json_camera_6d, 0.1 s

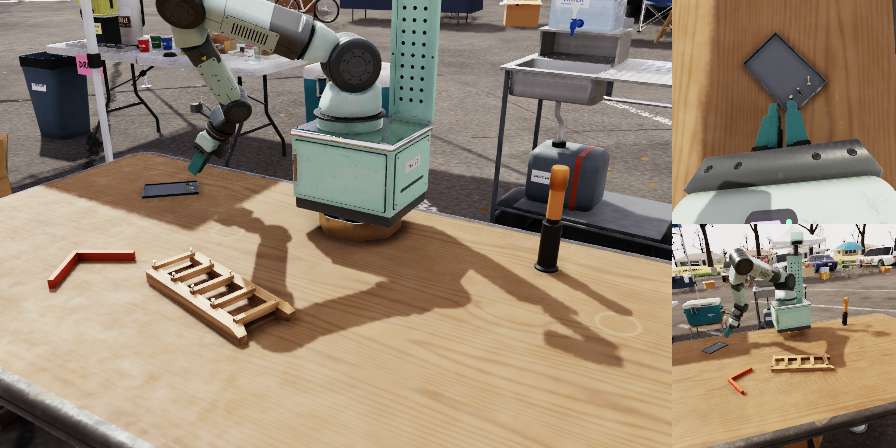R -370 -149 1683, -54 65 52, 37 -38 85, 12. Camera 616, 0 -92 -40
{"arm": {"position": [-0.370, -0.149, 1.683], "rotation": [-0.755, -0.655, 0.035, 0.367, -0.377, 0.851], "gripper": 0.012}}

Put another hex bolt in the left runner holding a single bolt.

{"arm": {"position": [-0.372, -0.149, 1.720], "rotation": [-0.673, -0.734, 0.085, 0.485, -0.352, 0.801], "gripper": 0.012}}
